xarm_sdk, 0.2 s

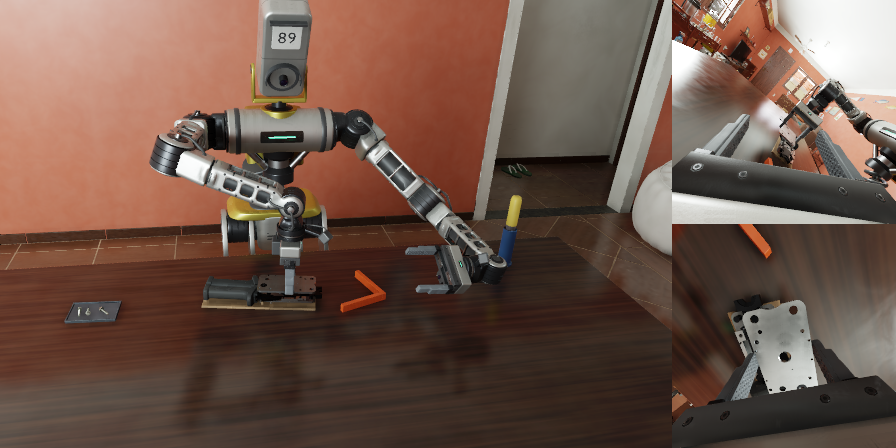R 418 -19 84, 0 -1 -100, 98 -19 0, 75. L 521 265 151, 7 -99 12, -87 -1 48, 92. Base. Camera 1597 -203 823, -87 22 -44, 22 98 5
right.set_servo_cartesian([418.4, -19.1, 83.5, 179.8, 0.3, 78.8])
right.set_gripper_position(577)
left.set_servo_cartesian([521.2, 265.2, 151.3, 76.4, -60.1, 16.1])
left.set_gripper_position(709)
base.move(0.0, 0.0, 0.0)

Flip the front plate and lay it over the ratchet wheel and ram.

right.set_servo_cartesian([391.8, -13.7, 73.5, 180.0, 0.4, 78.9])
right.set_gripper_position(499)
left.set_servo_cartesian([521.1, 265.2, 151.4, 76.4, -60.0, 16.0])
